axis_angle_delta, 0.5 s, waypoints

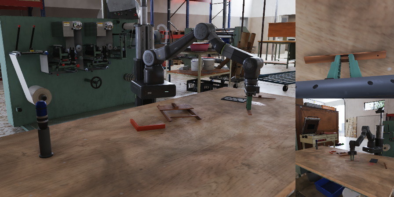R 716 309 37, 0 -1 -100, -85 53 0, 17. Base. Camera 1902 -624 420, -93 29 -23, 30 95 -1

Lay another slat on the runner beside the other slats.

position: -5.3 -6.7 4.0; rotation: 0.01 0.02 -1.00 12.9; gripper: 0.0
base: 0.0 0.0 0.0
